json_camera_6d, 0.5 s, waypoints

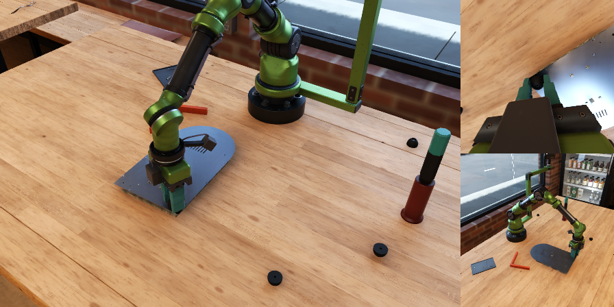R -122 102 942, 1 77 63, -56 -52 64, 27. Camera 720, 0 -77 -63
{"arm": {"position": [-0.122, 0.102, 0.942], "rotation": [-0.826, 0.361, -0.434, -0.564, -0.520, 0.641], "gripper": 0.027}}

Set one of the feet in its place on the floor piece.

{"arm": {"position": [-0.122, 0.105, 0.945], "rotation": [-0.826, 0.360, -0.434, -0.564, -0.520, 0.642], "gripper": 0.000}}
